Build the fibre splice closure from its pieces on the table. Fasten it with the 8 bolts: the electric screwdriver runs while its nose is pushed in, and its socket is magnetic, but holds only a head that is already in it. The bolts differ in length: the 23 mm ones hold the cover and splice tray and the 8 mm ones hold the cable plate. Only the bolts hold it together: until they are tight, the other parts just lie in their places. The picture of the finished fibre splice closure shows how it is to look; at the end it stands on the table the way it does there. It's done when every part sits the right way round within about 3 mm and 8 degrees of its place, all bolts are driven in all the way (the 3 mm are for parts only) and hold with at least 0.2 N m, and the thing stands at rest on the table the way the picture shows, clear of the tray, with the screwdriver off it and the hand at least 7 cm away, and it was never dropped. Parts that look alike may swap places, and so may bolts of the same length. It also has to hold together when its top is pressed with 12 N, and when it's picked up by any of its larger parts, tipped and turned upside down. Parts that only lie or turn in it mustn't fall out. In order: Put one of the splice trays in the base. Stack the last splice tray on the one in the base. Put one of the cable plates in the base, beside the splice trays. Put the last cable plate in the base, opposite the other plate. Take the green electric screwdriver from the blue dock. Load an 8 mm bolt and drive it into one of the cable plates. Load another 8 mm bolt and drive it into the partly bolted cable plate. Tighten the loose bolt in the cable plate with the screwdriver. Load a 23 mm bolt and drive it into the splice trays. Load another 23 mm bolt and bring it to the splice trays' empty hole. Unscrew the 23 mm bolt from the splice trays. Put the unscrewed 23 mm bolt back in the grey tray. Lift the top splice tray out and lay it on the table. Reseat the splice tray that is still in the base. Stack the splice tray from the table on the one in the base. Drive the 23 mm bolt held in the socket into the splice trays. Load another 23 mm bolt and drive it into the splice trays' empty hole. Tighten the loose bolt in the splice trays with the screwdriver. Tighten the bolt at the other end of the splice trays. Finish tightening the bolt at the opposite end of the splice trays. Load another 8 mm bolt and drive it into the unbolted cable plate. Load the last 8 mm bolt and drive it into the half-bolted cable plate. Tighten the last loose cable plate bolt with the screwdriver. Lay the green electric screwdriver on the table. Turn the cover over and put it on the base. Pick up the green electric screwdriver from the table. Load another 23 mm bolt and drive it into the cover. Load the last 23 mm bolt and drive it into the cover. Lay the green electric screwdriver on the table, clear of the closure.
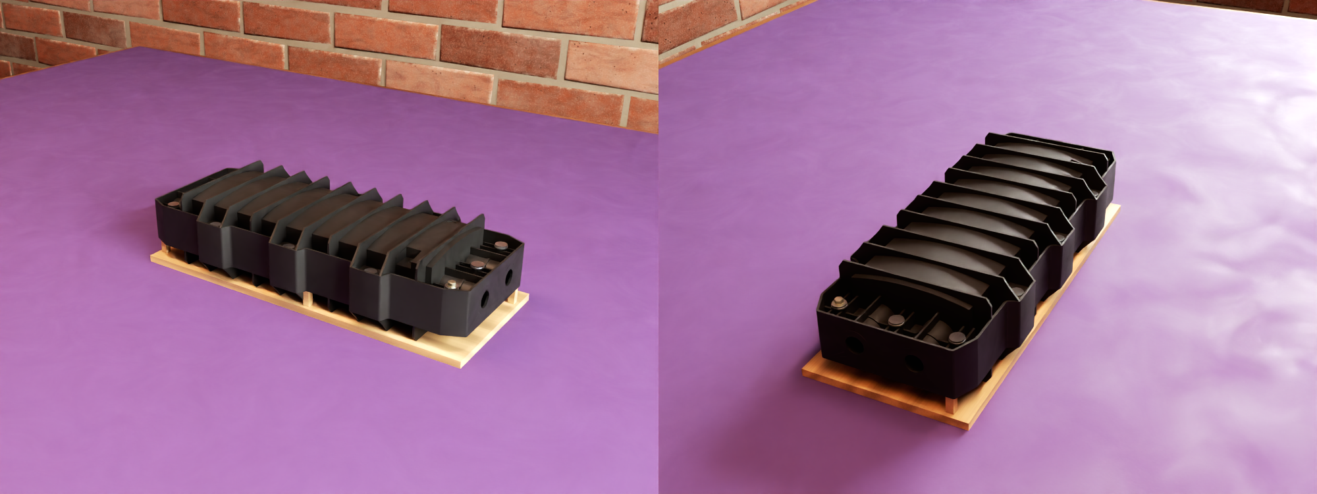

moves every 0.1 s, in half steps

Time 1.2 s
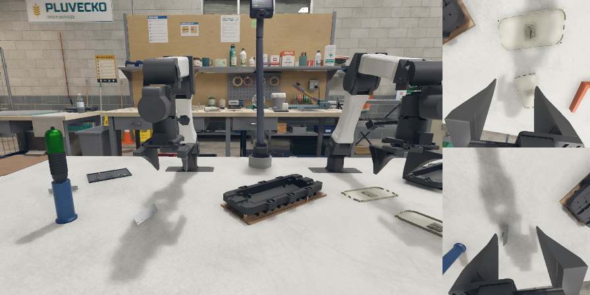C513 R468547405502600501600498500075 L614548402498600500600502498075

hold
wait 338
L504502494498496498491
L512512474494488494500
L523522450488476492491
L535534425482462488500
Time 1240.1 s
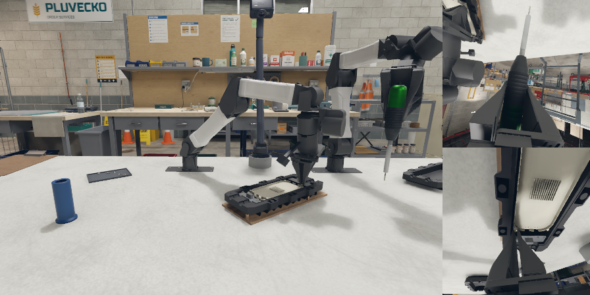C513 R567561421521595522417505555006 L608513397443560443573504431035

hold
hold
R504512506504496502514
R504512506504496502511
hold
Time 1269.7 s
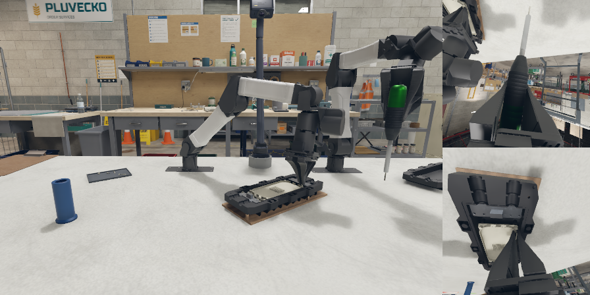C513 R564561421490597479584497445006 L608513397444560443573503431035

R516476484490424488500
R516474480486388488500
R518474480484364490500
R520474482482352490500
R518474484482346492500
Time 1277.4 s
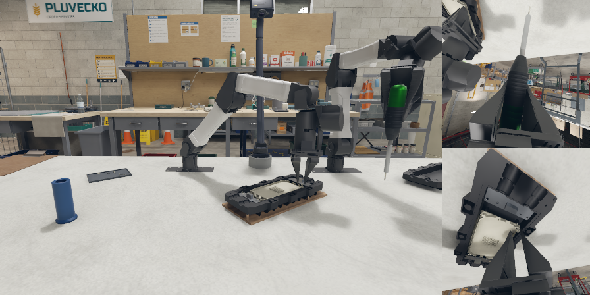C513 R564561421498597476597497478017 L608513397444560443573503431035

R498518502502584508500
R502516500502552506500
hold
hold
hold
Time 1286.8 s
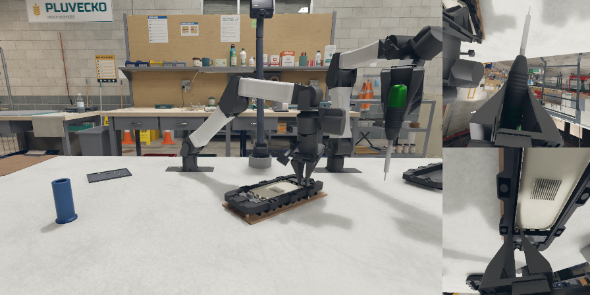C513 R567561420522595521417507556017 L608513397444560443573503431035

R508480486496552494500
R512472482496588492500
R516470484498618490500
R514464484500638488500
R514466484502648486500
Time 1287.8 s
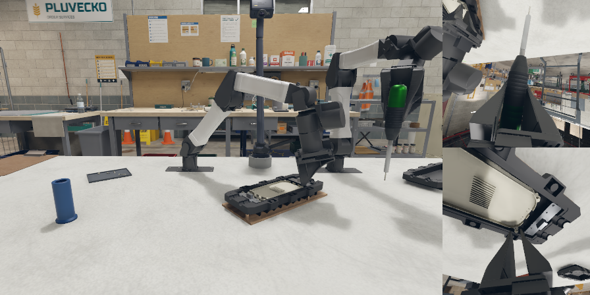C513 R566560419530595492523501597017 L608513397444560443573503431035

R492504502506654502500
R492510506506652506500
R492510508506652506500
R490508510506652506500
R490510510506652506500
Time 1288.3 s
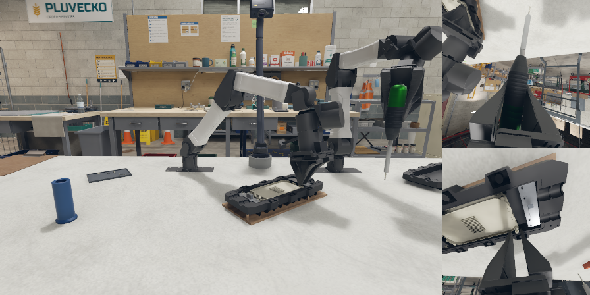C513 R565560420516596477587497549017 L608513397444560443573503431035

R488514510506652508500
R486518512506650508500
R486520510506644510500
R486520510504634510500
R492520504502604508500
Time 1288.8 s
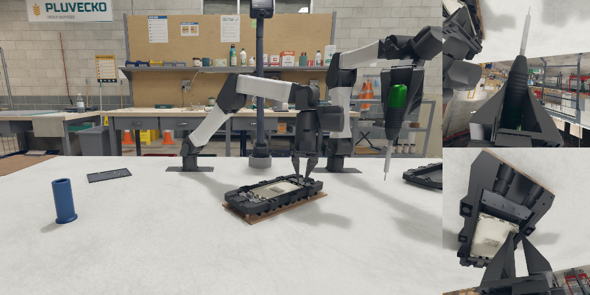C513 R564561421496597477596497472017 L608513397444560443573503431035

R496518502
R498516502
hold
hold
hold
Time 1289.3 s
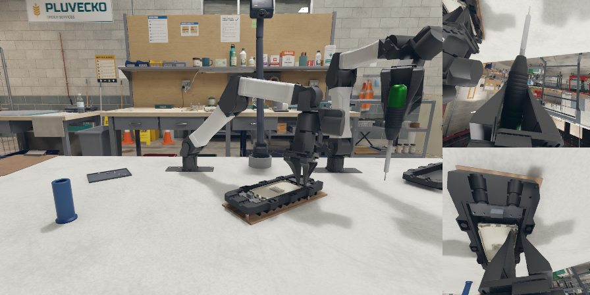C513 R564562421489597479584498446017 L608513397444560443573503431035

hold
hold
hold
hold
hold
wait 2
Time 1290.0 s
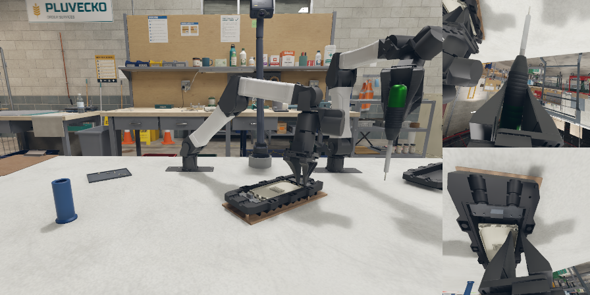C513 R564562421489597479584498445017 L608513397444560443573503431035

hold
hold
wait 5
R500514502502502506483
hold
hold
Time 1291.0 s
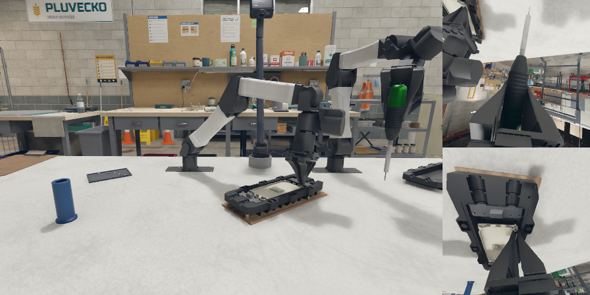C513 R564562420489597479584498445006 L608513397444560443573503431035

hold
hold
hold
hold
hold
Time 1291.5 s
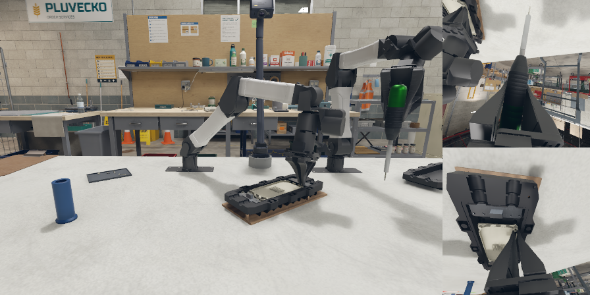C513 R564562421489597479584498445006 L608513397444560443573503431035

hold
hold
hold
hold
hold
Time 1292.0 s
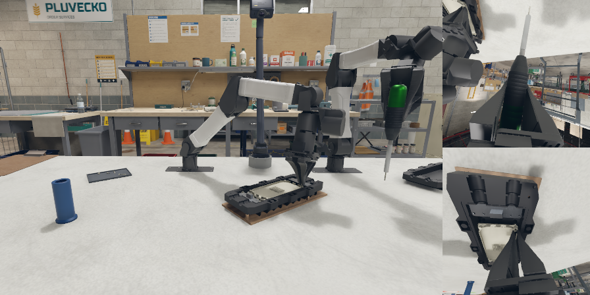C513 R564562421489597479584498445006 L608513397444560443573503431035

hold
R502506498500490502500
R508488490494464494500
R514476482490428488500
R516472478486392488500
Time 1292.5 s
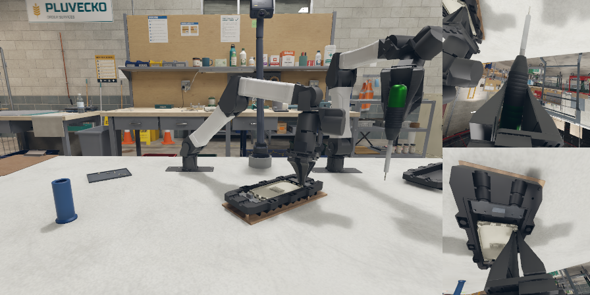C513 R564561420491597478588497452006 L608513397444560443573503431035

R518472480484366490500
R520472480482354490500
R520472482482348492500
R518474484480346492500
R518474486480344492500
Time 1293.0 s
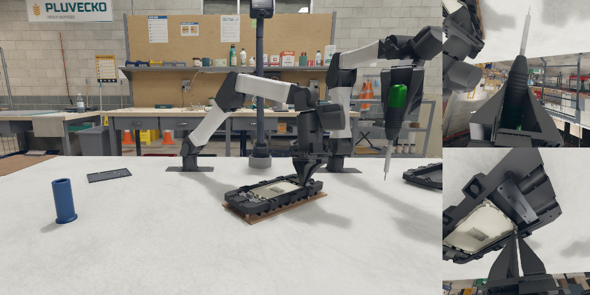C513 R565561419512596475595497532006 L608513397444560443573503431035

R516474488482344492500
R516474490482346492500
R514476494482346492500
R510482498486348492500
R506498504492348496500
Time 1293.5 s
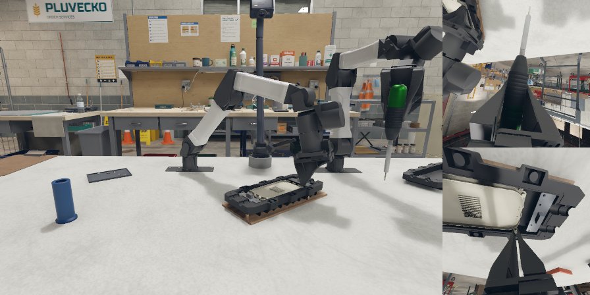C513 R566561419529595487541500591006 L608513397444560443573503431035

R500510508498348500500
R498512510498348502500
R494512512500348502500
R492512514500350500500
R492510514500354500500
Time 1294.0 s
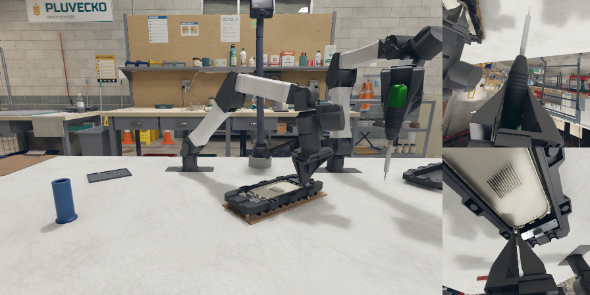C513 R567561420531595506469504595006 L608513397444560443573503431035

R492510514500366500500
R494510512500386500500
R498512506502418500500
R500512502502448500500
hold
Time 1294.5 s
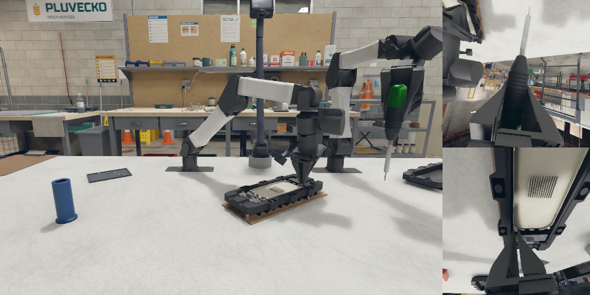C513 R567561421523595520420507559006 L608513397444560443573503431035

hold
hold
R502510498
hold
hold
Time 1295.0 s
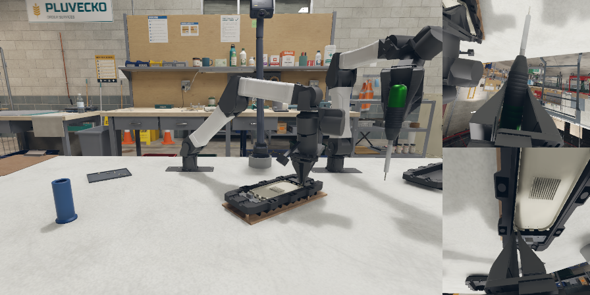C513 R567561421522595521417506556006 L608513397444560443573503431035

hold
hold
hold
hold
hold
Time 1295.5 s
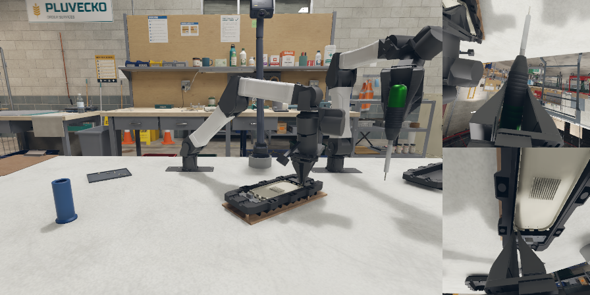C513 R567561421522595521417506556006 L608513397444560443573503431035

hold
hold
hold
hold
hold
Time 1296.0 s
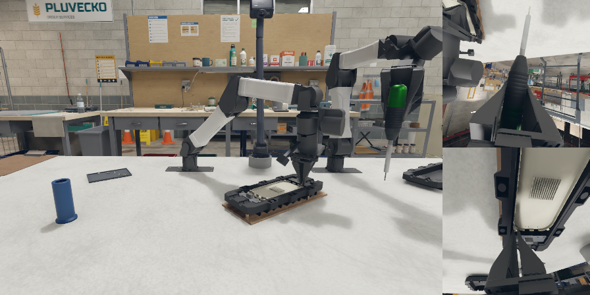C513 R567561421522595521417506556006 L608513397444560443573503431035

hold
hold
hold
hold
hold
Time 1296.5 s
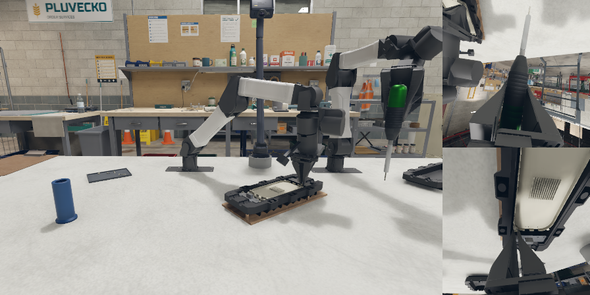C513 R567561421522595521417506556006 L608513397444560443573503431035

R502510498504498500514
R502510498504498500511
hold
hold
hold
hold
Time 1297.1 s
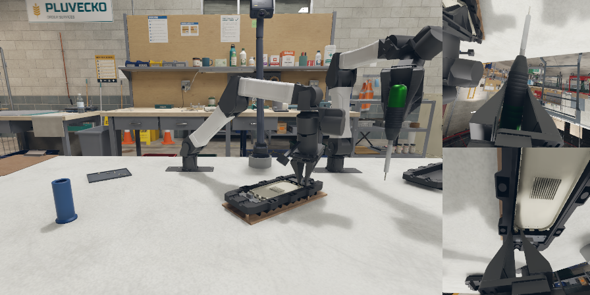C513 R567561421522595521417507556017 L608513397444560443573503431035

hold
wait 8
R502502492502516498500
R504482478496546494500
R505472472496582492500
R507468470498616490500
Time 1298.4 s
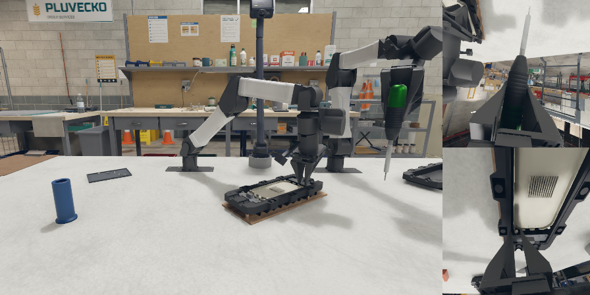C513 R567561420524595519424506565017 L608513397444560443573503431035

R506464474500638488500
R510464482502648488500
R510466486502652486500
R510468488502654486500
R506472490504654488500
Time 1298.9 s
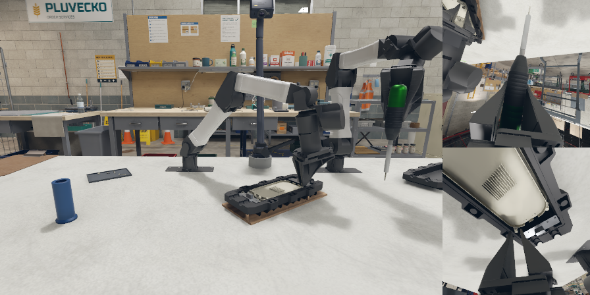C513 R566560419531595501487503599017 L608513397444560443573503431035

R504474490504654488500
R500484492504654492500
R494502498506654502500
R490510502508654506500
R490510504506654506500
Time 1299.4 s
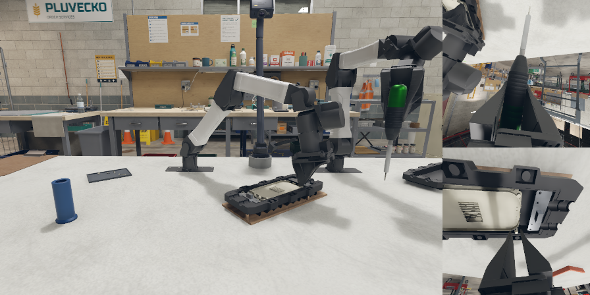C513 R565561419523596482564498577017 L608513397444560443573503431035

R488510508506654506500
R488512510506652506500
R486516512506652508500
R486518512506650508500
R488516510506644508500
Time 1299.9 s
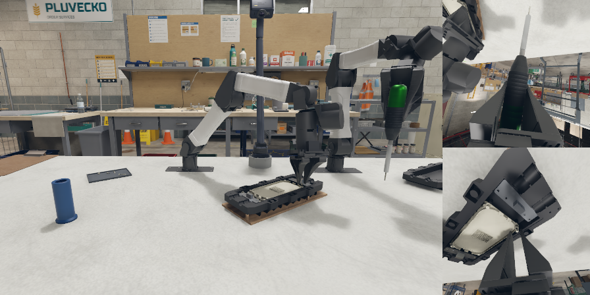C513 R564560420505597475600496505017 L608513397444560443573503431035

R490518510504636508500
R492518506504612508500
R496518504
R498516502
hold
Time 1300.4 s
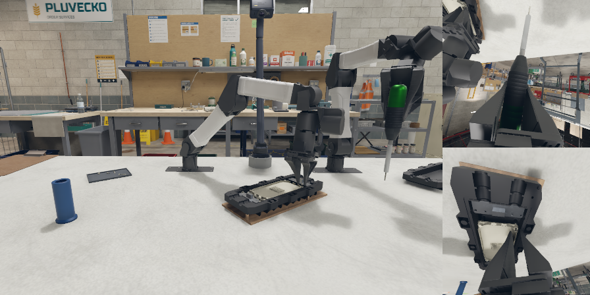C513 R564561420491597479587497451017 L608513397444560443573503431035

R498512502500514506500
R496512504
hold
hold
hold
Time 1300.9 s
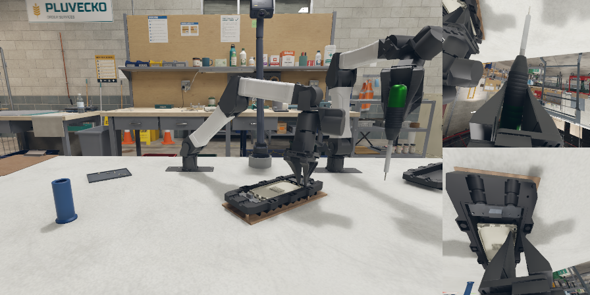C513 R564561420490597479583497445017 L608513397444560443573503431035

hold
hold
hold
hold
hold
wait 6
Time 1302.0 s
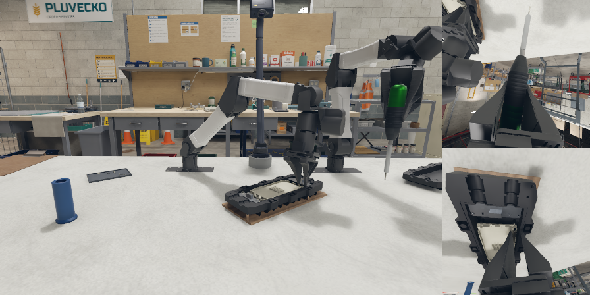C513 R564561420490597479583497445017 L608513397444560443573503431035

hold
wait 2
R496514504502502506483
hold
hold
R496512504500500506500
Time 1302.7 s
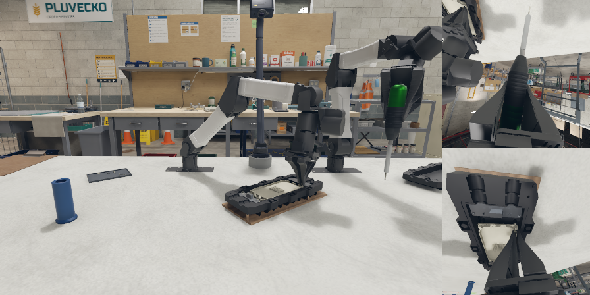C513 R564561420489597480583498445006 L608513397444560443573503431035

hold
hold
hold
hold
hold
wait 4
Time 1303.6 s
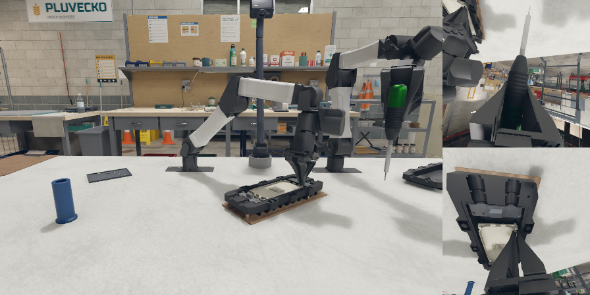C513 R564561420489597479583497445006 L608513397444560443573503431035

hold
hold
R502500498498482500500
R512482488494454492500
R516474482490416488500
R518472478486384488500
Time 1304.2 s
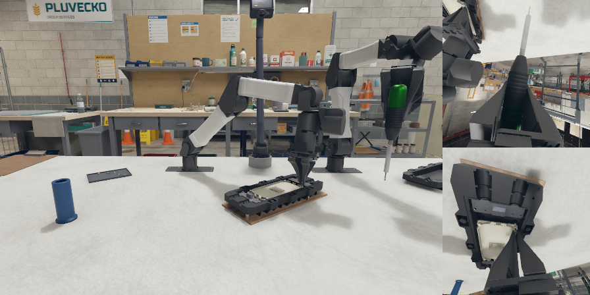C513 R564561419493597477591497460006 L608513397444560443573503431035

R520472480482360488500
R522472480482350490500
R520474482480346490500
R520474484480344490500
R518474488482346490500
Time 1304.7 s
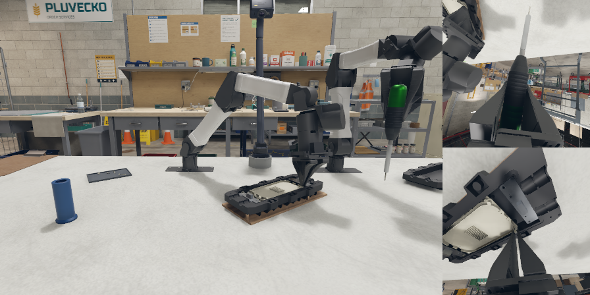C513 R565561419514596475593496536006 L608513397444560443573503431035

R518474490482346492500
R516474494482346492500
R514476496482346492500
R508488502488346494500
R502504508494348498500
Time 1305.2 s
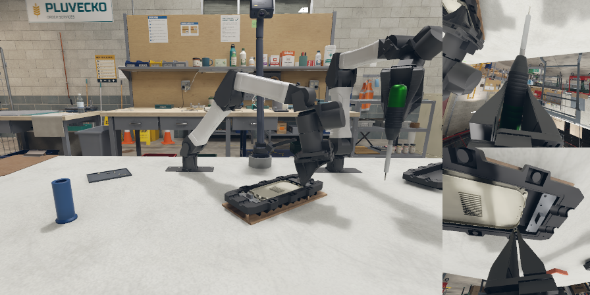C513 R566561419529595489537500593006 L608513397444560443573503431035

R498512512498348500500
R496512514498348502500
R494512514500350502500
R490512516500350502500
R490512516500358500500
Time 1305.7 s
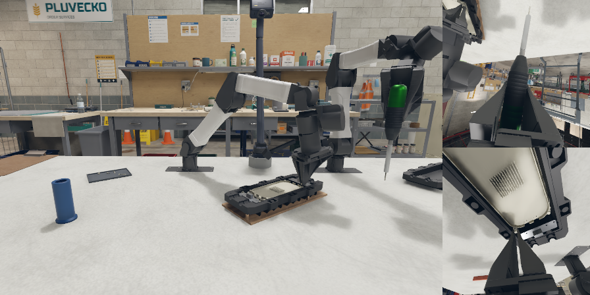C513 R567561420530595510457504590006 L608513397444560443573503431035

R490512516500368500500
R494512514502394500500
R500512510502426500500
R502510508
R502510506
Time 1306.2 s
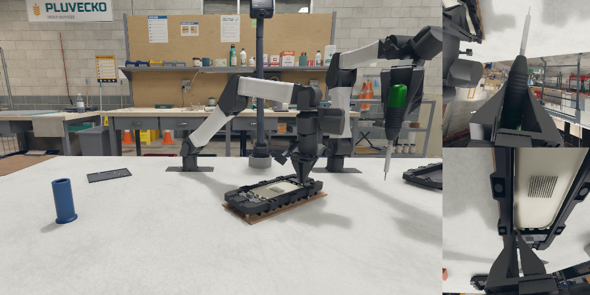C513 R567561421523595520420507559006 L608513397444560443573503431035

hold
hold
hold
hold
R504510504
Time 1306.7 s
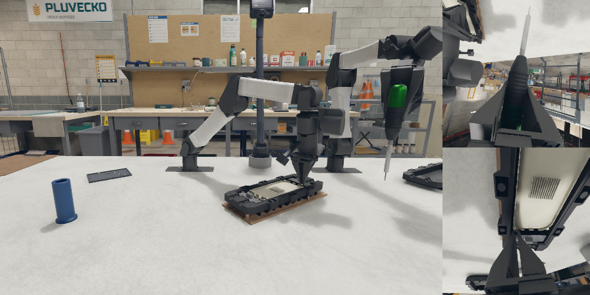C513 R567561421522595521417506556006 L608513397444560443573503431035

hold
hold
hold
hold
hold
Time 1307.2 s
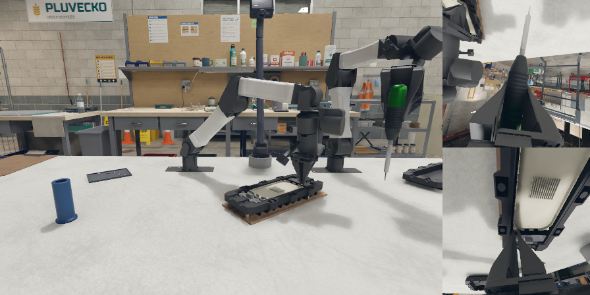C513 R567561421522595521417506556006 L608513397444560443573503431035

hold
hold
hold
hold
hold
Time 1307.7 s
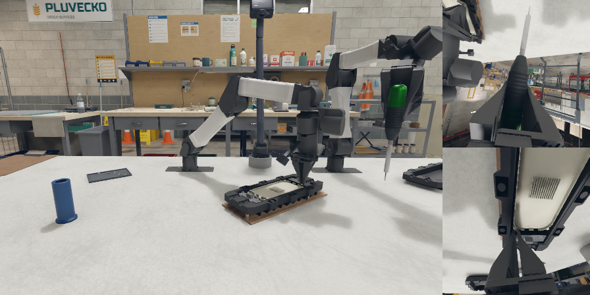C513 R567561421522595521417506556006 L608513397444560443573503431035

hold
hold
R504510504504498500514
R504510504504498500511
hold
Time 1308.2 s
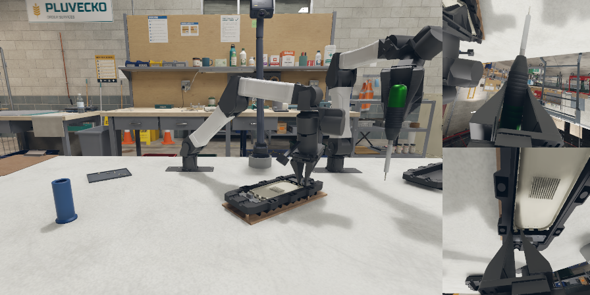C513 R567561421522595521417506556017 L608513397444560443573503431035

hold
hold
hold
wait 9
R502502496502512500500
R504484482496542496500
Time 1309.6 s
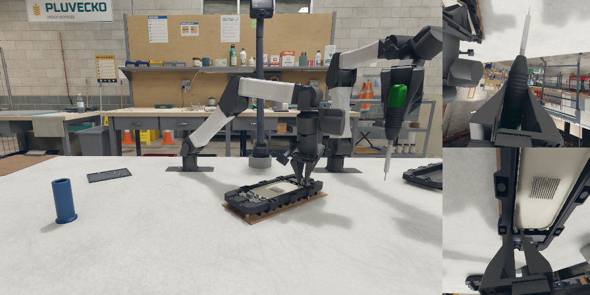C513 R567561421522595521417506556017 L608513397444560443573503431035

R507472472494578492500
R509468468496612490500
R509466472498634488500
R510464480500646488500
R512466486502652486500
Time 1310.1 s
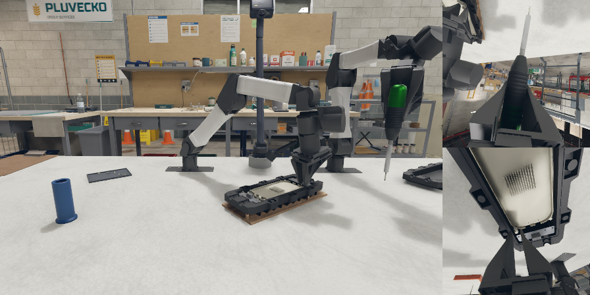C513 R566561419529595510455505589017 L608513397444560443573503431035

R510466490504654486500
R506470490504654486500
R504472490504654488500
R498482494504654492500
R492500498506654500500
